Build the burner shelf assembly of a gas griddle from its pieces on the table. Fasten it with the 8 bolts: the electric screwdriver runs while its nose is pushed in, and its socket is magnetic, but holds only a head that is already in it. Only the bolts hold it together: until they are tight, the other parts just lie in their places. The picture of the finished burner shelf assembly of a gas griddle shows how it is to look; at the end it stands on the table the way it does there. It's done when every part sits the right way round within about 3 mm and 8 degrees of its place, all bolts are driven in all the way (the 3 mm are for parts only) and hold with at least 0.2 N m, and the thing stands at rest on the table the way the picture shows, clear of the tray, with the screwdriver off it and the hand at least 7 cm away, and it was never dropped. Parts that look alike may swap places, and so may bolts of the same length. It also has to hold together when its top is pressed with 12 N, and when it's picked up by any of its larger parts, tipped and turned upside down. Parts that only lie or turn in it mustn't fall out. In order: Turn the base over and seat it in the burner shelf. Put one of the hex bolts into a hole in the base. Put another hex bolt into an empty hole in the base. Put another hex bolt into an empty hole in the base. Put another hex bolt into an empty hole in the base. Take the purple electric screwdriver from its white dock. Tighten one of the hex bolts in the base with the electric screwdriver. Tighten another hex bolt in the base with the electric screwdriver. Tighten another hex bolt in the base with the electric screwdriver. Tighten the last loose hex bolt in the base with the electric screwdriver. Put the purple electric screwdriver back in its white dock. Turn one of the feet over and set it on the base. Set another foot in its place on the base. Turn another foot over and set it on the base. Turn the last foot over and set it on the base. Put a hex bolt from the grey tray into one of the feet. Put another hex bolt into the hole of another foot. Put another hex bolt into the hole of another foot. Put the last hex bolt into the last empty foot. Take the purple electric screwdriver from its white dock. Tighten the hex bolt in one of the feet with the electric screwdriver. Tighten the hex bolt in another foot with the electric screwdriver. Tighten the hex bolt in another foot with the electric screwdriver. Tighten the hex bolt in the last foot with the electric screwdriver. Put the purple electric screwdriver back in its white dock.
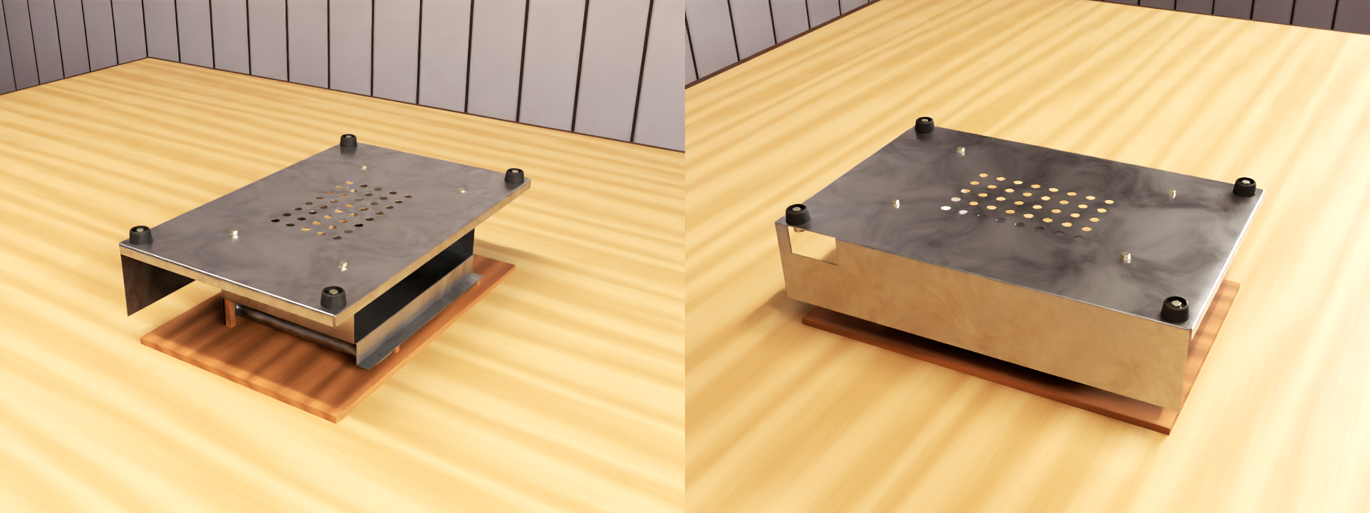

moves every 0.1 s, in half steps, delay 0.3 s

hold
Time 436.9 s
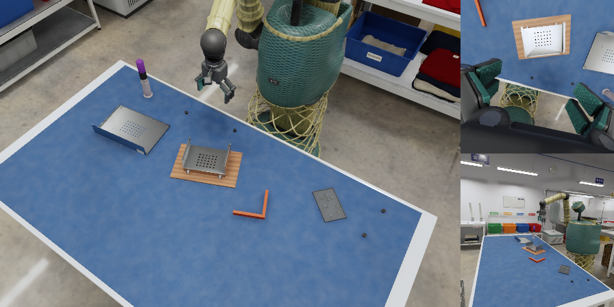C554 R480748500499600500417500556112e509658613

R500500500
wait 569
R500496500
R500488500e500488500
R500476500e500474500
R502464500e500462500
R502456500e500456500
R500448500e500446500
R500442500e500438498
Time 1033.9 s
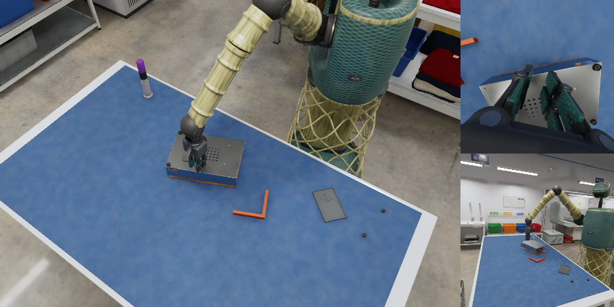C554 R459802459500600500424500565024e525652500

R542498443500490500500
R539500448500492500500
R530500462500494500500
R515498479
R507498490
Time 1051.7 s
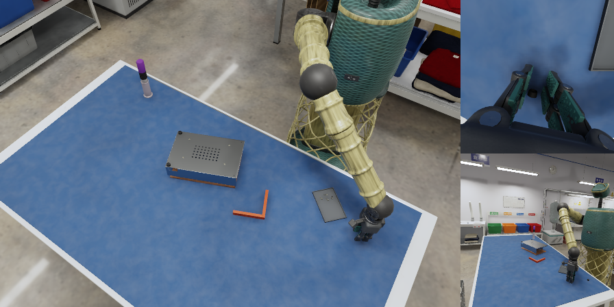C554 R622840398500600500506500600027e563701464

hold
hold
hold
hold
R500500500500502500494
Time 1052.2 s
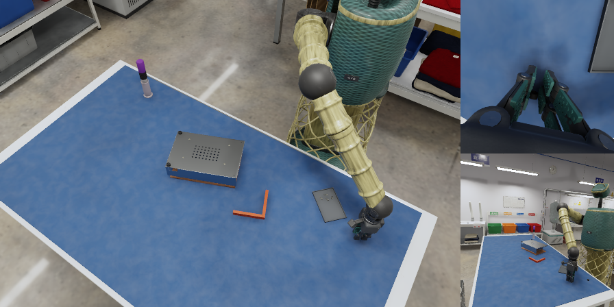C554 R622840398500600500506500600015e562701464

hold
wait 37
R500494500
R500476500
R498462504498498496500
R487464509497494484500e431484516
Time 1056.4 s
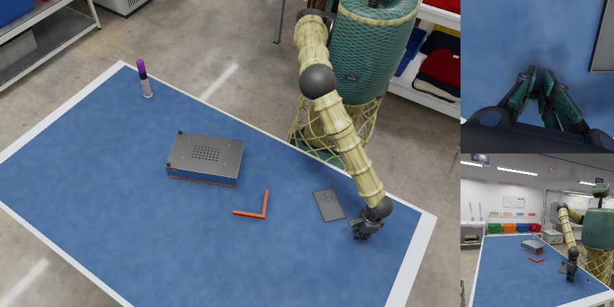C554 R622840398500600500507500600015e563701464

R477472513494492470500
R467480514489496457500e368508534
R465486518485502451500
R461484522483512447500e344528554
R452484523482520443500e348532564
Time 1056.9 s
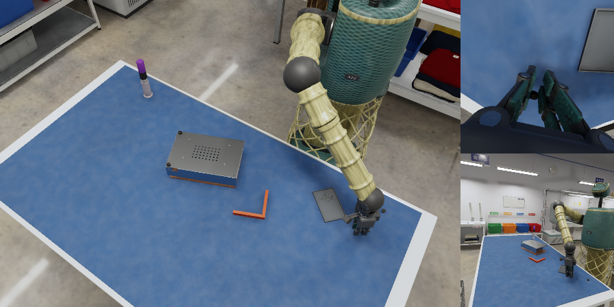C554 R619832399516599496503503600015e550697467

R448482525479528445500e353538573
R444480526477534450500
R436476530477538456500
R428476535474540460500
R419474539474538472500e390546597
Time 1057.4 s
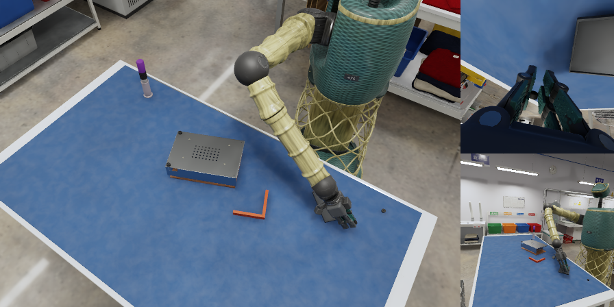C554 R606827405557578473525514596015e512703482

R415474541473536486500e420514587
R413474541472530504500
R413476543471524518500
R413472541474520530500
R413476541475518543500
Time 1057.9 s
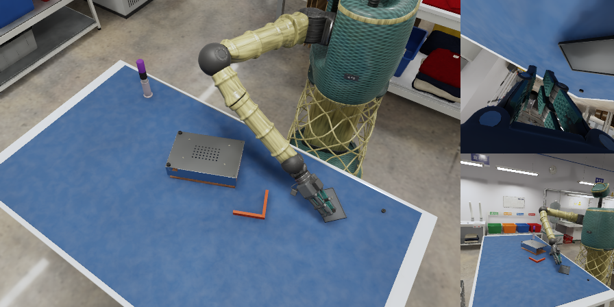C554 R585820415557552437560526576015e481713506

R415478539479516553500
R419480537484514561500e591374464
R424480533490512567500
R430480530496510570500
R438482528500508568500
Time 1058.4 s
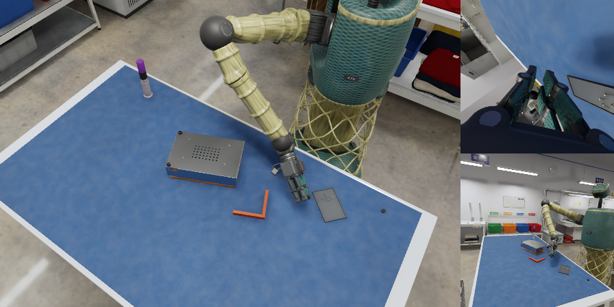C554 R561813426528549418554563556015e483691513

R442484526504508568500
R444484524506506568500e665436434
R448482525508504569500
R448482525512506569500
R446484527512510569500
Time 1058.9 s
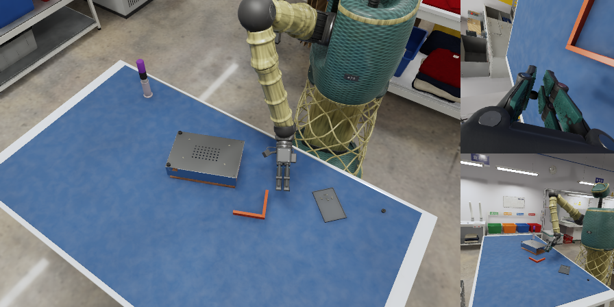C554 R543808434491552415509585552015e515664501

R444484526514512567500
R442482526516516565500e647522451
R442480528516520565500e589528464
R442480528518524563500e524530475
R438484530520530557500e499530480
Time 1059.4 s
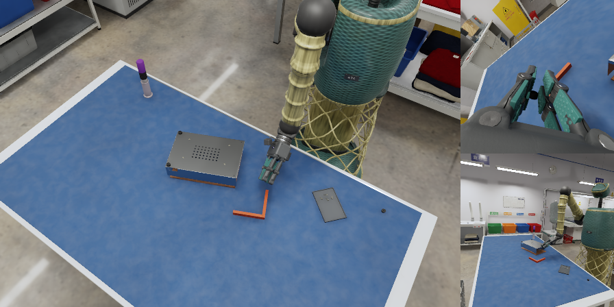C554 R528803441456544422462570561015e557658487

R438484532521536553500e489534479
R446480531521540549500e500538476
R450482527521542545500e489538477
R456486523522542539500e483540479
R463490520522542533500
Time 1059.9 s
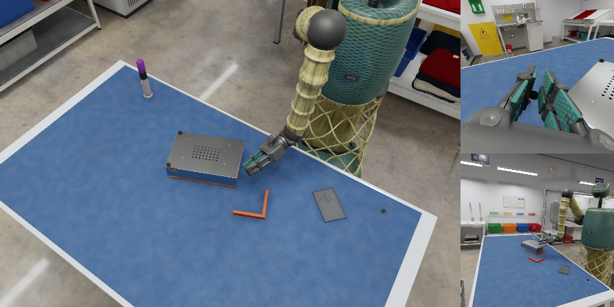C554 R511798449419522445453532582015e565665480

R473494514518536527500
R483500511515528521500
R490510507511518515500
R494522504
R500520500500502502500
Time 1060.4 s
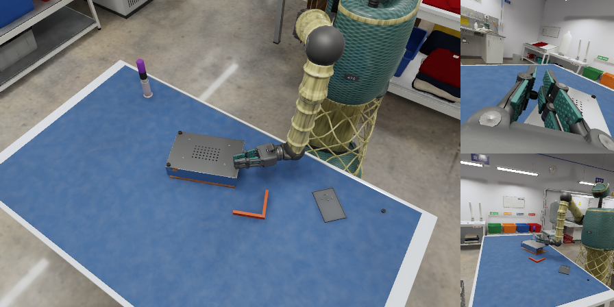C554 R502795454403502477477506597015e565674474

R502508498
hold
hold
hold
hold
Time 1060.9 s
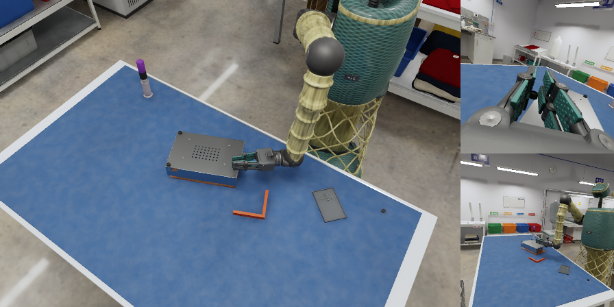C554 R500799455401496485485500599015e565681471

hold
hold
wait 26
R500508500
R500522500
R500534500
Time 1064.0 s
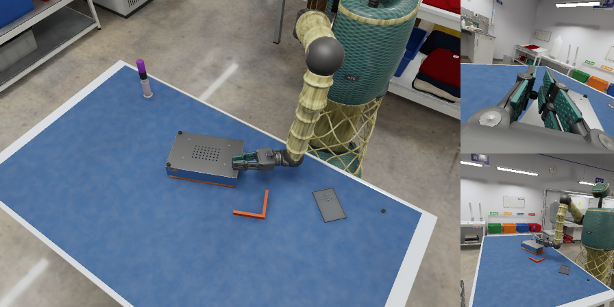C554 R500799455401496485485500599015e565681471

R500542500
R500542500
R500542500
R500536502
R500526500
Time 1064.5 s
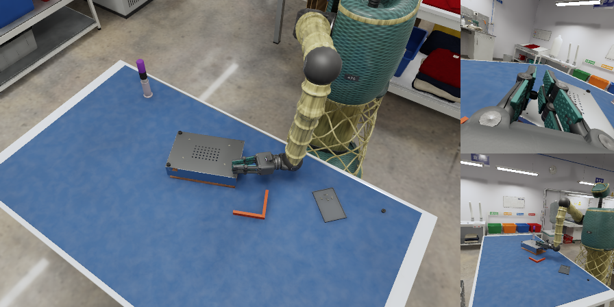C554 R500806455401496485485500599015e565688468

R502516500
hold
hold
hold
hold
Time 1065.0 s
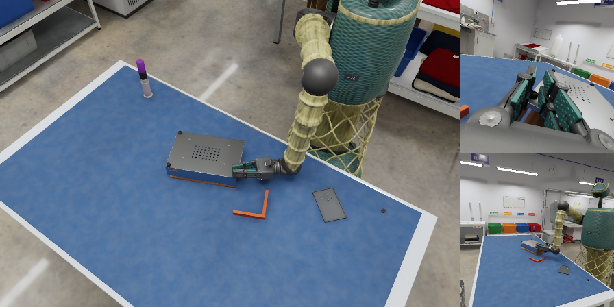C554 R500814455401496485485500599015e564696465

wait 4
R500500500
R500504500
R500506500
R500508500
R500506498
R500500500
hold
hold
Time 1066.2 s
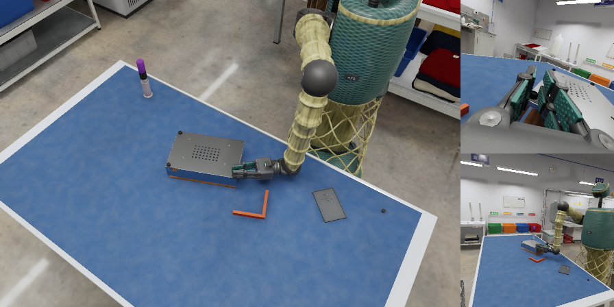C554 R500815455401496485485500599015e563698465

hold
hold
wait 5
R500500500500500500514
R500500500500500500510
hold
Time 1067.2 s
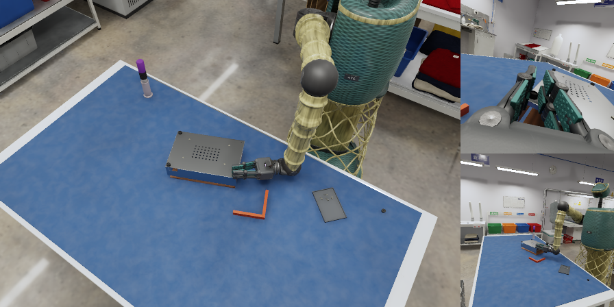C554 R500815455401496485485500599015e563697465

hold
R502498500
hold
hold
hold
hold
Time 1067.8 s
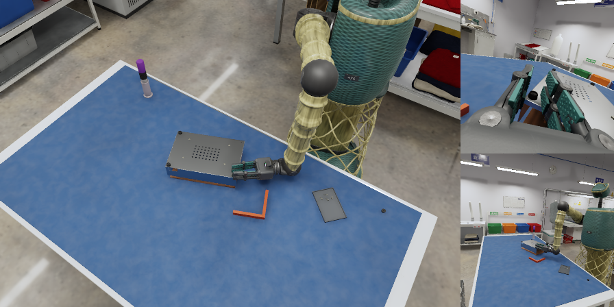C554 R500815455401496485485500599025e563697465

hold
hold
hold
hold
R500500500
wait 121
R500498500
R500488500
R502472502
R502458504500502496500
R504452506499504492500
R507458510493508480500
R513468517490514465500
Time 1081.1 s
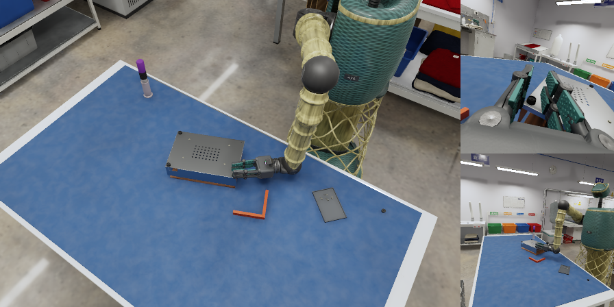C554 R500811455401496485485500599025e564695466

R525486520487516453500
R539510519485518445500
R555528512484518439500
R570536502484516435500
R582540497484514435500
